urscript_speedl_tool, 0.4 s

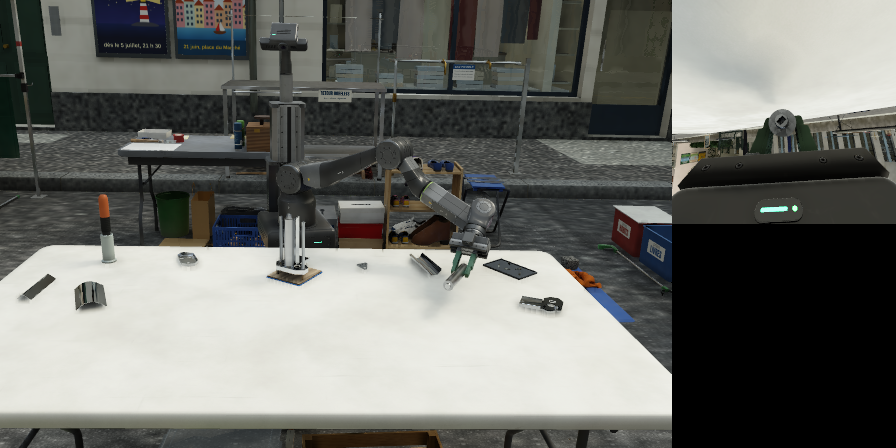R 377 670 1642, -38 58 -72, 89 0 -46, 29. Base. Camera 1518, 1 31 95, 100 -2 0

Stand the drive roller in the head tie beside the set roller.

speedl(in_tool([-0.086, -0.001, -0.059, 0.00, 0.00, 0.00]), a=5)
rq_move(255)
set_base([0.000, 0.000, 0.000])
